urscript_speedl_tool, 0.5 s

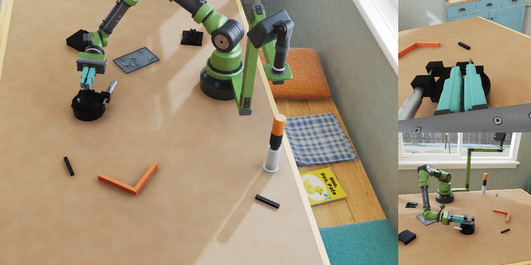R -325 1267 1501, -9 13 -99, -100 -5 8, 8. Camera 1354, 3 70 71, 100 -4 0

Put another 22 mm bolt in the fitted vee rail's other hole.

speedl(in_tool([-0.010, -0.001, 0.001, 0.00, 0.00, 0.00]), a=5)
rq_move(254)
